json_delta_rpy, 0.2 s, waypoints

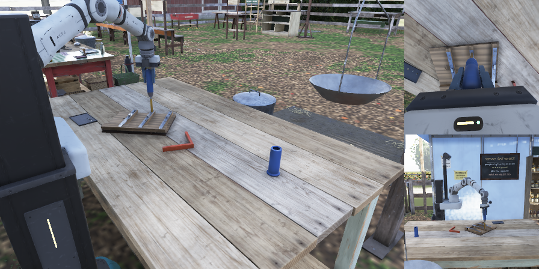R 465 -604 206, 2 -2 -100, -69 -73 0, 32. Base. Camera -817 8 578, 73 -53 -44, -59 -81 0

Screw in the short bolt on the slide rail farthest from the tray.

{"arm": {"position": {"x": 0.0, "y": 0.1, "z": -1.2}, "rotation": {"roll": 0.1, "pitch": 0.1, "yaw": 0.0}, "grip": 0.00}, "base": {"forward": 0.1, "left": 0.0, "turn_left": 0.0}}
